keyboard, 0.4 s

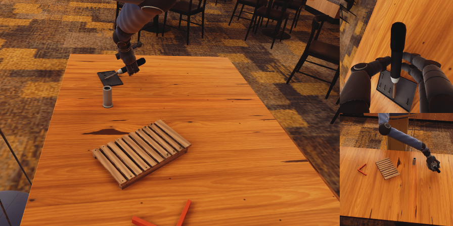R -143 642 1266, 6 81 59, 55 46 -70, 23, tips 0 -23 176, 15 22 178, -15 22 178. Base. Camera 708, 6 58 81, 100 -10 0

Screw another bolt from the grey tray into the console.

> d5 r2 w3 x15
